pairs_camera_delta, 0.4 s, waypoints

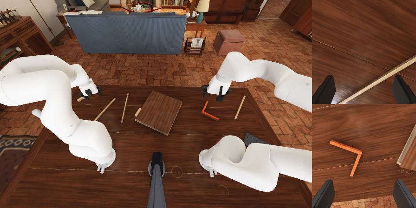R 356 -50 728, 0 59 81, -98 -16 12, 87. L -489 -56 906, 0 59 81, 92 -32 23, 86. Camera 799, 0 -59 -81

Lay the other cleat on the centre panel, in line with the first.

R: position x=+0 y=+0 z=+0 | L: position x=-156 y=-31 z=+38 rotation rx=+0.4 ry=-12.6 rz=-17.4
